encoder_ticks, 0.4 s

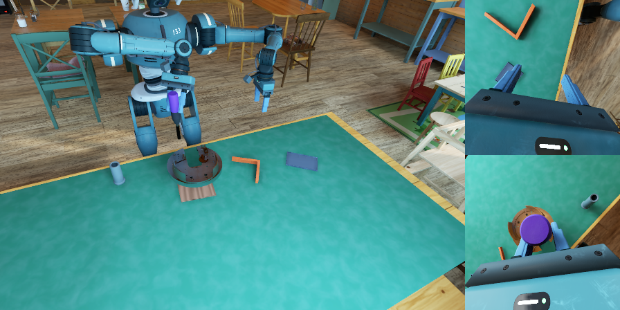R joints 112 15 -101 103 -97 98 -56, 466 -61 332, 42 -32 -85, -62 -79 -1, 35. L joints 95 67 -92 107 -87 92 -58, 431 329 253, 0 0 -100, -99 15 0, 81. Torso joints 422. Base. Camera 1318 -270 876, -66 36 -66, 43 90 6
3328,2216,901,3225,946,3165,1407,35,3127,2812,1006,3268,1054,3096,1383,81,422,0,0,2048

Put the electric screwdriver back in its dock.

3376,2347,827,3306,1011,3185,1527,1,3129,2812,1007,3268,1055,3099,1383,81,420,0,0,2048
